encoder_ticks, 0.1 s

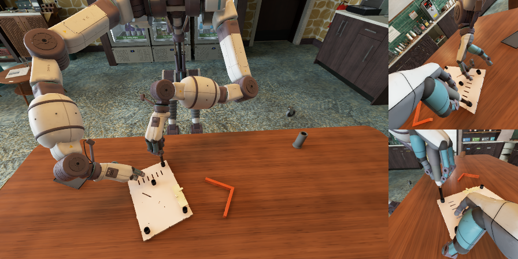R joints 89 36 -121 61 -31 62 114, 648 -237 809, -52 4 -85, 27 96 -12, 60, tips 21 3 153, 22 113 155, 9 54 93. L joints 49 18 -61 108 15 -90 47, 594 -95 903, -3 8 -100, -96 27 5, 18, tips 21 -38 152, 34 -80 154, 9 -74 155. Torso joints 554. Base. Camera 1112 38 1487, -73 3 -68, 5 100 -2
3056,2461,669,2739,1698,2752,3344,60,21,3,153,22,113,155,9,54,93,2604,2251,1356,3278,2222,1029,2588,18,21,-38,152,34,-80,154,9,-74,155,554,0,0,2048

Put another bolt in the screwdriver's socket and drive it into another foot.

3056,2462,669,2739,1698,2751,3344,61,21,3,153,21,114,155,9,54,92,2603,2251,1355,3277,2221,1031,2589,3,28,-70,139,30,-57,145,9,-68,152,554,0,0,2048
